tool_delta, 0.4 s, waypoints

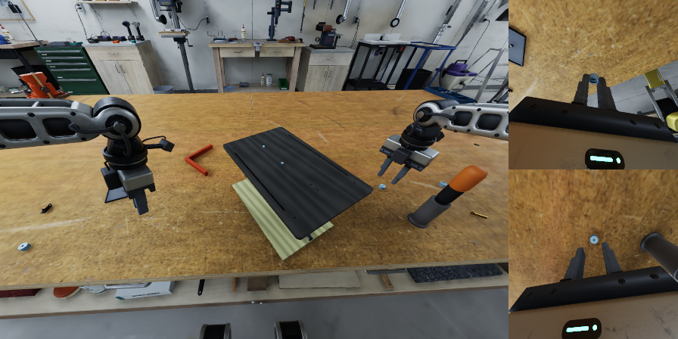R 431 380 389, 0 100 0, 54 0 -84, 32. L -270 334 242, -16 97 -16, 70 0 -71, 16. Base. Head -2 42. Camera 435, 0 67 74, 100 0 0

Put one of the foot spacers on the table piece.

R500500500 L618534401511501546484 E500500
